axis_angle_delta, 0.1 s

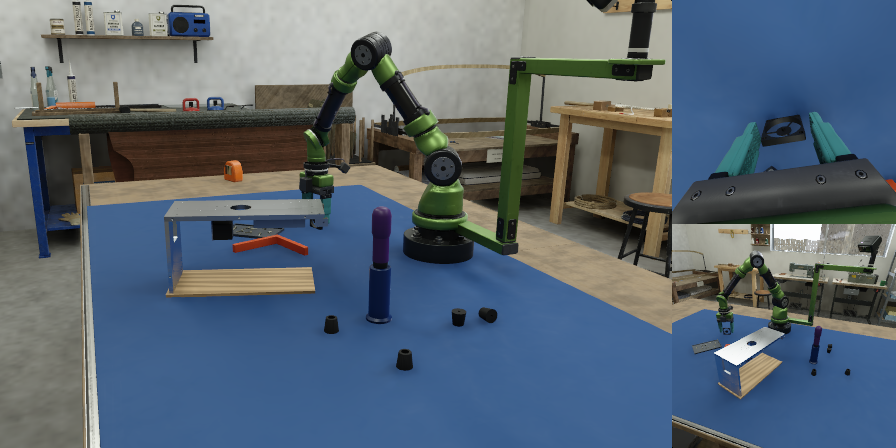R 203 -306 32, 0 0 -100, -30 95 0, 64. Camera 768 1223 473, -36 -89 -27, -93 38 1

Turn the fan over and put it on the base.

position: 0.4 0.1 0.0; rotation: -0.31 0.95 0.00 8.6
